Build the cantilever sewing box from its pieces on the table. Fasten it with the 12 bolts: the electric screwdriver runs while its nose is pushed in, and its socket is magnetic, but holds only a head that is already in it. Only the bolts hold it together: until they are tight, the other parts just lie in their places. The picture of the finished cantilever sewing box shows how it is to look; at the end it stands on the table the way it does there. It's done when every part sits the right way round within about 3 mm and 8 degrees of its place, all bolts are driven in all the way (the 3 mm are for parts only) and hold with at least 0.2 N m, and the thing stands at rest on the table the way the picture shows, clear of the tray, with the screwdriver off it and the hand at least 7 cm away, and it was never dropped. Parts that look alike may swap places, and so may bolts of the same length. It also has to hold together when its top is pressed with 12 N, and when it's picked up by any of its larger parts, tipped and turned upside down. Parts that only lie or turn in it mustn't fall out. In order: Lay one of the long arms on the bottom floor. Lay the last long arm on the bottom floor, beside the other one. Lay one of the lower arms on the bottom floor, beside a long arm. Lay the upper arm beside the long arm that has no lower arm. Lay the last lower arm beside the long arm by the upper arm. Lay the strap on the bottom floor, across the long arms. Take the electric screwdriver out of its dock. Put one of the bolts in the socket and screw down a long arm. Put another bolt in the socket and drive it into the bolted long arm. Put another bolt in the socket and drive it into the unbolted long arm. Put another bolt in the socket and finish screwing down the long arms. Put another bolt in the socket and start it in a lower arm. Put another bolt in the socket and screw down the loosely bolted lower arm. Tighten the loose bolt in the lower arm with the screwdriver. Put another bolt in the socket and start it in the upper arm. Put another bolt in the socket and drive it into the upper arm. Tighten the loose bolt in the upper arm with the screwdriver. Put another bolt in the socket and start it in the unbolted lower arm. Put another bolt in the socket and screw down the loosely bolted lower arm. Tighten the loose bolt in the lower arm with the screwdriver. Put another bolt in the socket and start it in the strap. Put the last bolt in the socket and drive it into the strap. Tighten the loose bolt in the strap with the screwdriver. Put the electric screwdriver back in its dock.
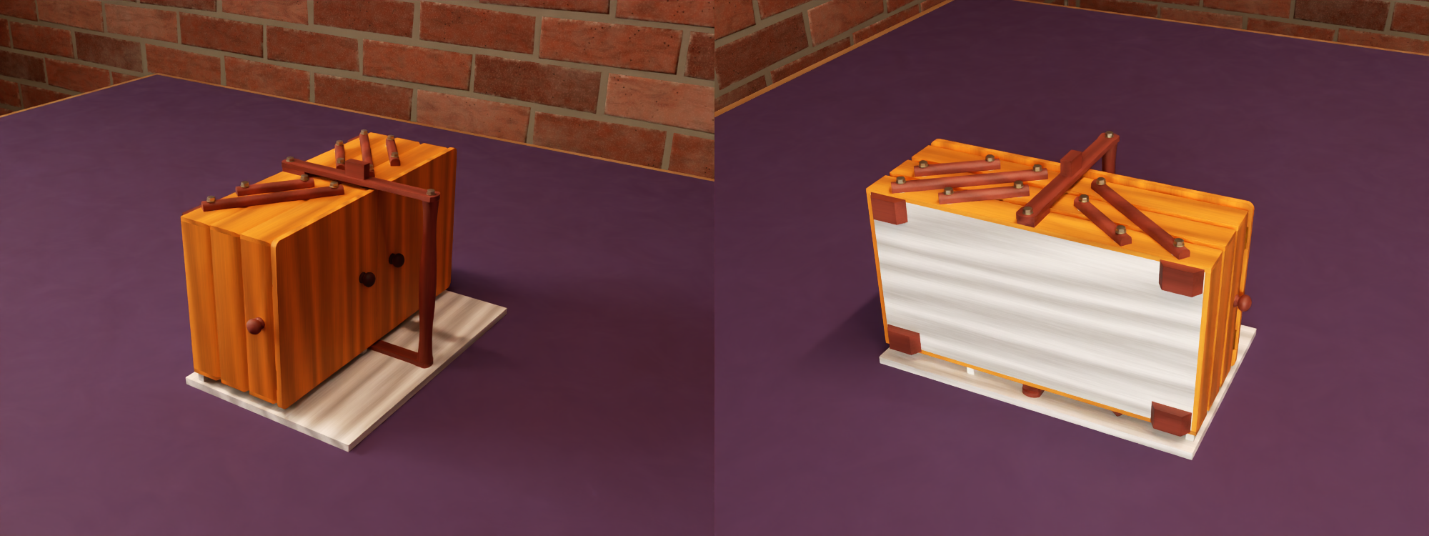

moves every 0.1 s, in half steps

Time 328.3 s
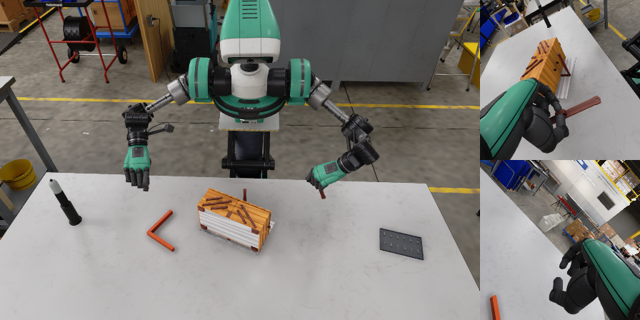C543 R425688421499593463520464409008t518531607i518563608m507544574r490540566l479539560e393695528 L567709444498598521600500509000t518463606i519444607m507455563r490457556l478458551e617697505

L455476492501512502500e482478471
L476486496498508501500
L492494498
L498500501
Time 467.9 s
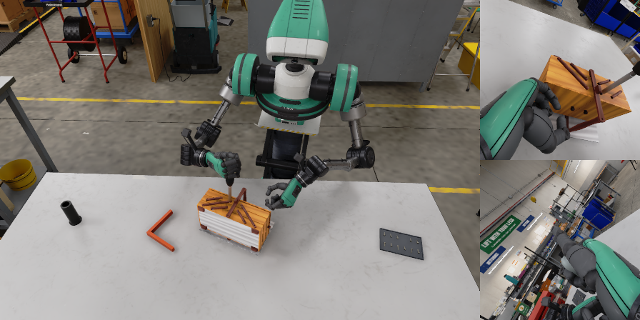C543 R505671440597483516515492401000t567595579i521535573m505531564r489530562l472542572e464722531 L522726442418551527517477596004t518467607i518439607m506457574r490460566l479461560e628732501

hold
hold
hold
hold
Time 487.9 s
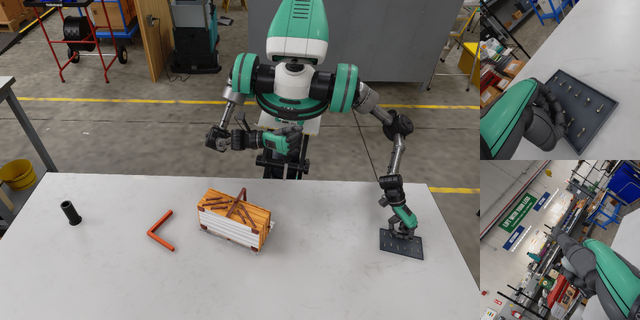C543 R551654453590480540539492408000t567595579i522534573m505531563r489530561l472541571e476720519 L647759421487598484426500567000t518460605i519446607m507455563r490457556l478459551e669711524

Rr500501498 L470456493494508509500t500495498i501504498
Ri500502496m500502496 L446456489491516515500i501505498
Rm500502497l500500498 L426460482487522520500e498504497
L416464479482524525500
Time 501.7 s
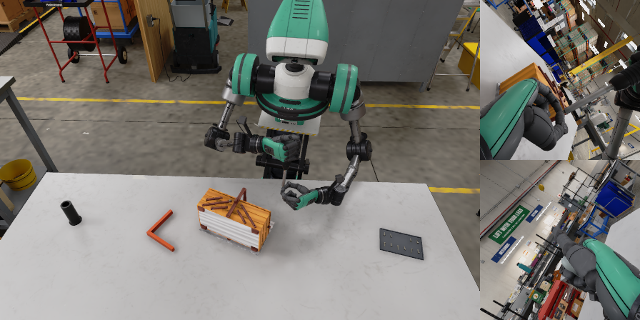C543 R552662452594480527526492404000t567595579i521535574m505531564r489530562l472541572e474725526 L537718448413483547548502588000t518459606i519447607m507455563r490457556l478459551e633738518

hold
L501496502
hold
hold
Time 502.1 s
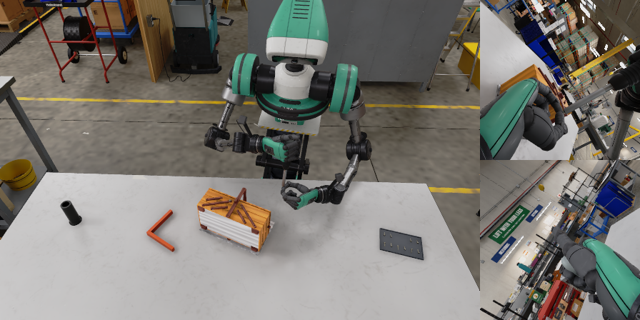C543 R552662452594480527526492404000t567595579i521535574m505531564r489530562l472541572e474725526 L537718448413483546546502589000t518459606i519447607m507455563r490457556l478459551e633738520

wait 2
L500500500
L500502500
L501504502
hold
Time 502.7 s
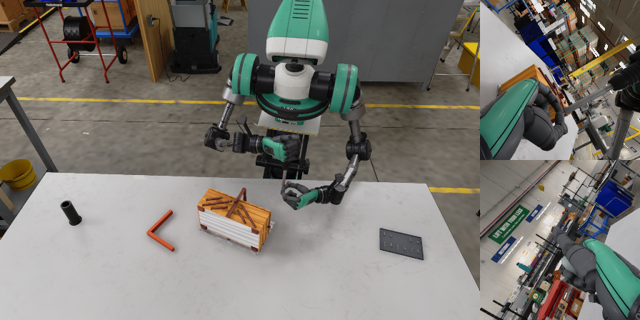C543 R552662452594480527526492404000t567595579i521535574m505531564r489530562l472541572e474725526 L537718448413483546546502589000t518459606i519447607m507455563r490457556l478459551e633738520

Lt501495497
L500500500
hold
hold
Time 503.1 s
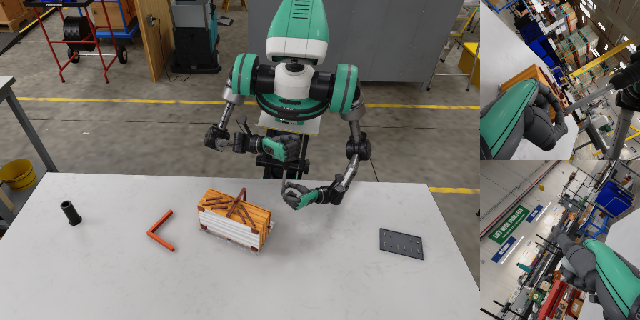C543 R552662452594480527526492404000t567595579i521535574m505531564r489530562l472541572e474725526 L537718448413483546546502589000t518459606i519447607m507455563r490457556l478459551e633738520

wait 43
L501496502498500501500
L501494502496500500500
L501494502
Lt502495498
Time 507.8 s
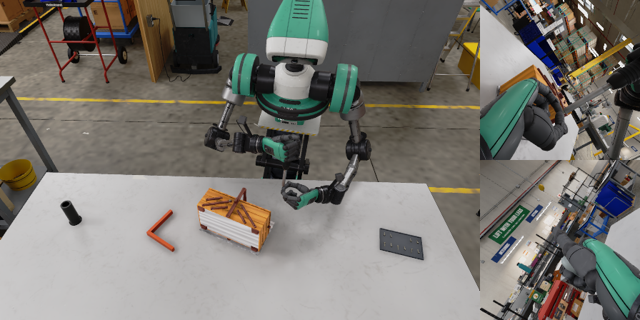C543 R552662452594480527526492404000t567595579i521535574m505531564r489530562l472541572e474725526 L537718448413484546546504589000t518459606i519447607m507455563r490457556l478459551e633738520

hold
L500498500
Lt501495497
hold
hold
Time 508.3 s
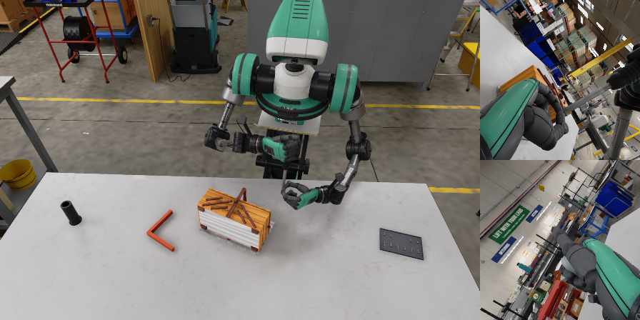C543 R552662452594480527526492404000t567595579i521535574m505531564r489530562l472541572e474725526 L537717448413484546546504589000t519459606i519447607m507455563r490457556l478459551e633738520

L501500502
L501502502
L499504503
hold
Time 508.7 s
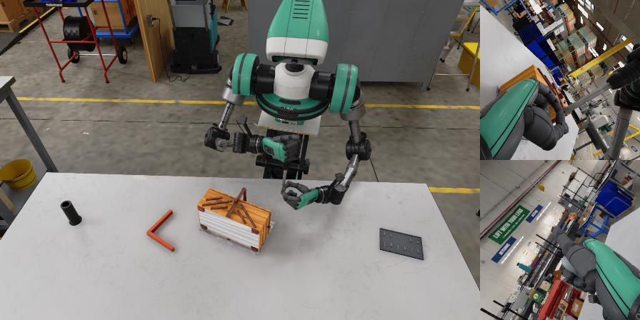C543 R552662452594480527526492404000t567595579i521535574m505531564r489530562l472541572e475725526 L537718448413484546546504589000t519459606i519447607m507455563r490457556l478459551e632738520

hold
L500500500
Lt499495497
hold
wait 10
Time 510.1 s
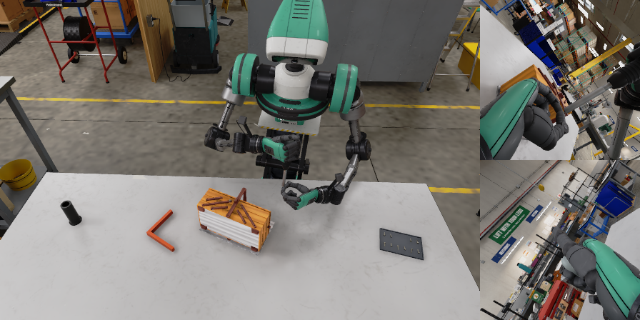C543 R552662452594480527526492404000t567595579i521535574m505531564r489530562l472541572e475725526 L537718448413484546546504589000t519459606i519447607m507455563r490457556l478459551e632738520

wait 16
Lt499496497
hold
hold
Lt499495497
hold
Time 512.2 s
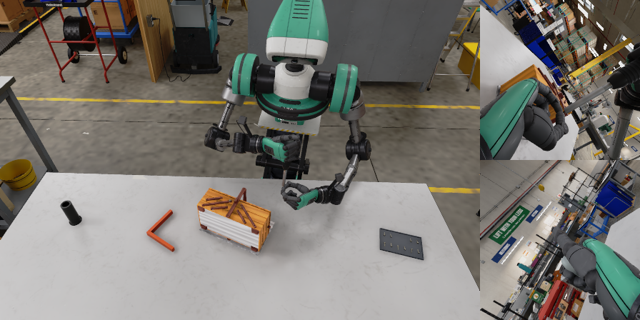C543 R552662452594480527526492404000t567595579i521535574m505531564r489530562l472541572e475725526 L537718448413484546546504589000t519459606i519447607m507455563r490457556l478459551e632738520

hold
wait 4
Ri500502499m500502501r500502501l500501499 Lt500497498i501503498
Rm500502500r500502500l500500499 Lt500499500i500501500
Ri500501497 Lt500501500i500499500
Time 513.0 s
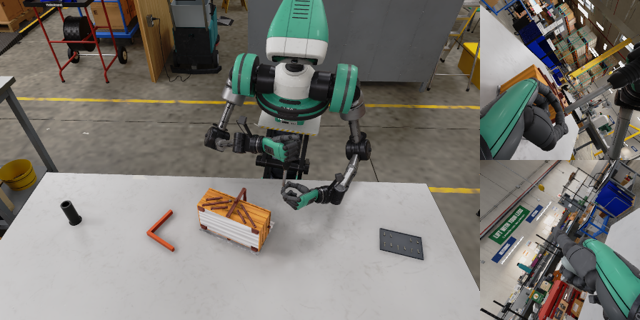C543 R552662452594480527526492404000t567595579i521535575m505531566r489531564l472541572e474725526 L537718448413484546546504589000t518460606i519447607m507455563r490457556l478459551e632738520

Ri500501496m500502498r500502498l500500498 Lt500502500i500498500
Lt500503500i500497500
Ri501500491m500502491r500501493l500499496 Lt500505500i499495500m500501502r500501502l500501502
Lt500505500i499494500m500501506r500501504l500501503
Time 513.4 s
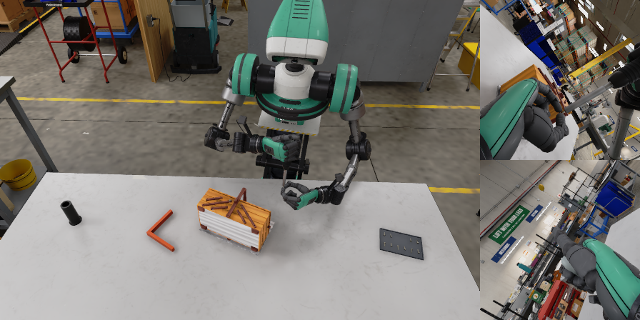C543 R552662452594480527526492404000t567595579i521535575m505531565r489531563l472541572e474725526 L537718448413484546546504589000t518463606i519443607m507455563r490458556l478459551e632738520

Lt499504500r500502507
Rm500502494 Lm500500506l501501505
Rl500500497 Lm500500506r500500504l500500503
R500494500 L504500500r500500502l500500503
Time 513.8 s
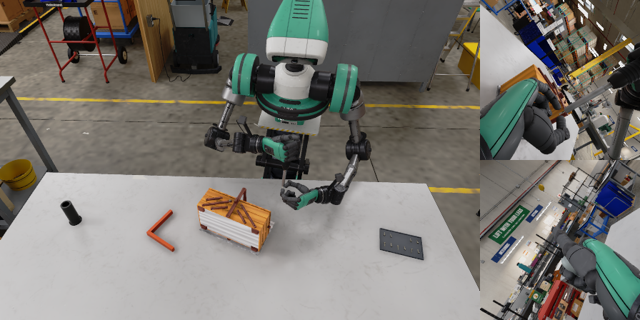C543 R552662452594480527526492404000t567595579i522534573m505531563r489530561l472540571e474725526 L537718448413484546546504589004t518466606i518439607m507456571r490460563l478460556e632738520

R500482500 L513502494r500500502l500500502
R490476499 L516504488498498497500r500500502
R469478496 L513502483495496489500
R443486491 L502498480491492477500l501500501
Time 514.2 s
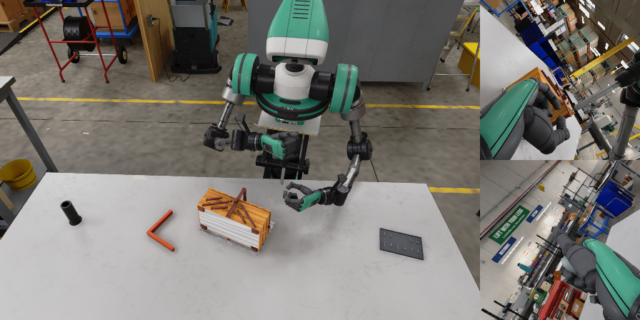C543 R549659451594480527526492404000t567595579i522534573m505531563r489530561l472540571e473723525 L540719446412487545545504589004t517467606i518439607m507456573r490459565l478460558e634737519

R421496486 L482494483486490466500
R407502482i500502493 L468492487482488459500l500501501
R402502483 L464492487481486458500
R401502481 L464492487481484458500
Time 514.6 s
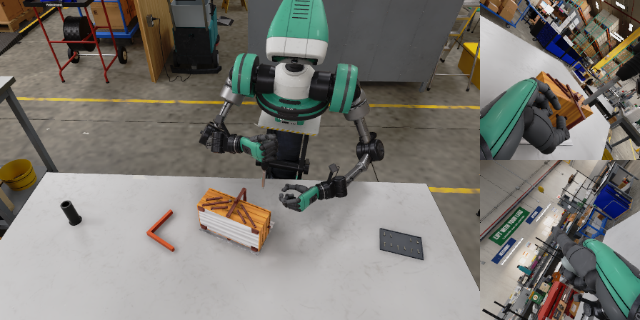C543 R531659448594480526525492404000t567595579i521534573m505530563r489530561l472540571e469721526 L534719442409516538539503592004t517467606i518439607m507456573r490459566l478461559e642730509

R403502480l500500497 L466492486481486458500
R403502480 L469492488484488463500
R402502483 L478494490488490472500
R403502484 L485496495492492484500
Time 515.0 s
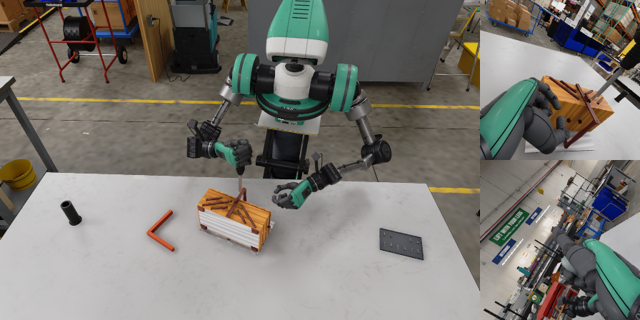C543 R510660443594480527526492404000t567595579i521534573m505530563r489530561l472540571e464718526 L528719439414543527531504595004t517467606i518439607m507456574r490459566l478461560e642725499

R403500484
R405500483 L500498500m500500501
R404502482 L500498500499500498500
R413506485
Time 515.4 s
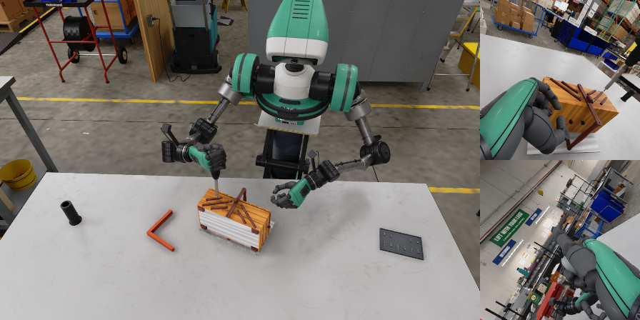C543 R490661439594480527526492404000t567595579i521534573m505530563r489530561l472540571e460711523 L527719439415546524530505595004t517467606i518439607m507456574r490459566l478461560e641725499

R434510489
R461514494498500501500
R483516499
R496516500e496500505
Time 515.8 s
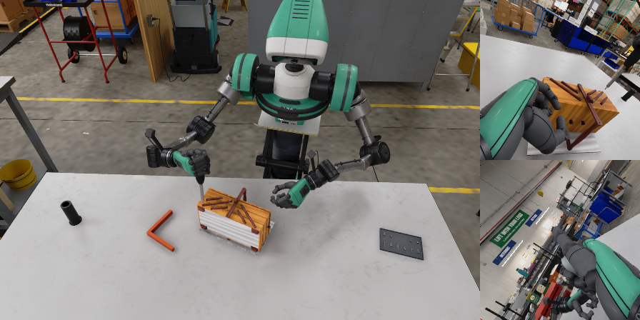C543 R480664438594480527526492404000t567595579i521534573m505530563r489530561l472540571e459707521 L527719439415546524530505595004t517467606i518439607m507456574r490459566l478461560e641725499

hold
hold
hold
hold
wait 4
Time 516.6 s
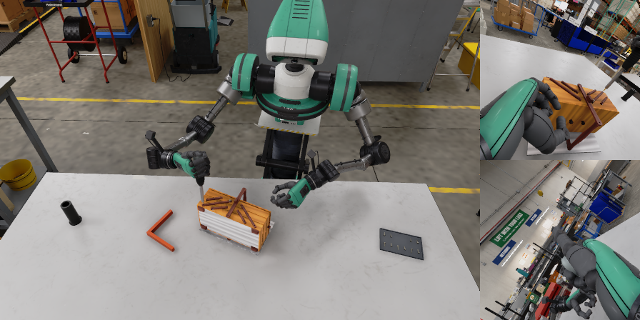C543 R480665438594480527526492404000t567595579i521534573m505530563r489530561l472540571e458707522 L527719439415546524530505595004t517467606i518439607m507456574r490459566l478461560e641725499

hold
hold
hold
hold
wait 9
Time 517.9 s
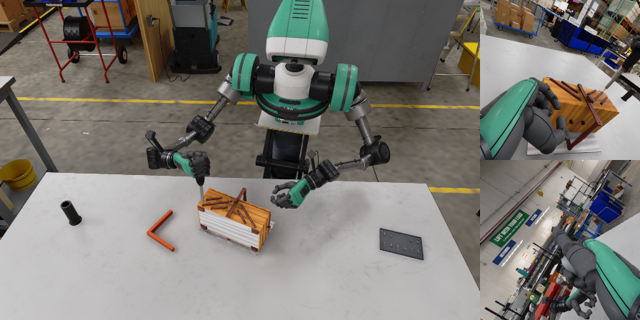C543 R480665438594480527526492404000t567595579i521534573m505530563r489530561l472540571e458707522 L527719439415546524530505595004t517467606i518439607m507456574r490459566l478461560e641725499

hold
hold
hold
hold
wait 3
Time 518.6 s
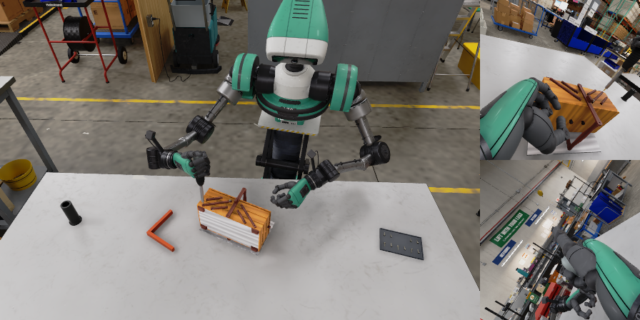C543 R480665438594480527526492404000t567595579i521534573m505530563r489530561l472540571e458707522 L527719439415546524530505595004t517467606i518439607m507456574r490459566l478461560e641725499

hold
hold
hold
hold
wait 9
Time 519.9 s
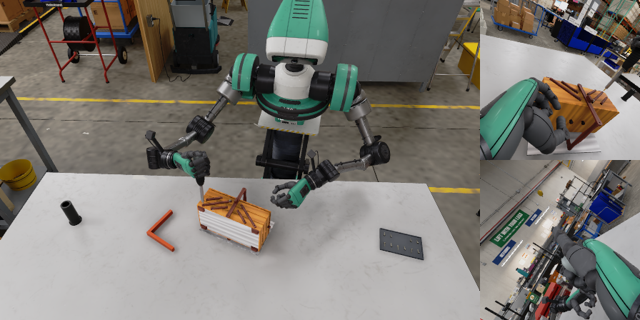C543 R480665438594480527526492404000t567595579i521534573m505530563r489530561l472540571e458707522 L527719439415546524530505595004t517467606i518439607m507456574r490459566l478461560e641725499

hold
hold
hold
hold
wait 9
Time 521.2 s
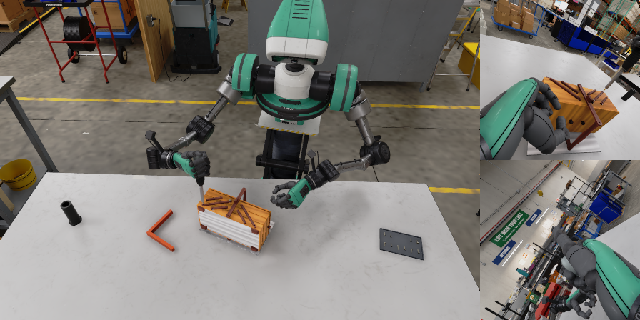C543 R480665438594480527526492404000t567595579i521534573m505530563r489530561l472540571e458707522 L527719439415546524530505595004t517467606i518439607m507456574r490459566l478461560e641725499

hold
R501500502
hold
R503500501
R503500501
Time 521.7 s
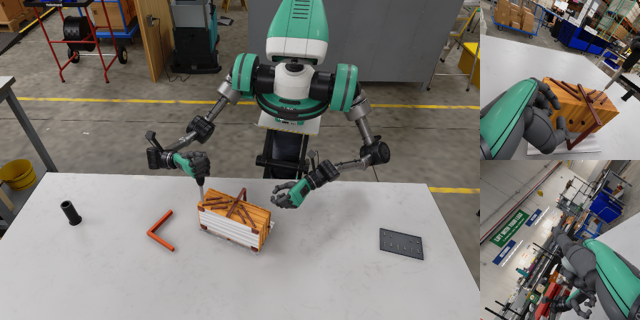C543 R480665438594480527526492404000t567595579i521534573m505530563r489530561l472540571e458708522 L527719439415546524530505595004t517467606i518439607m507456574r490459566l478461560e641725499

hold
R501500502
hold
hold
R501498502
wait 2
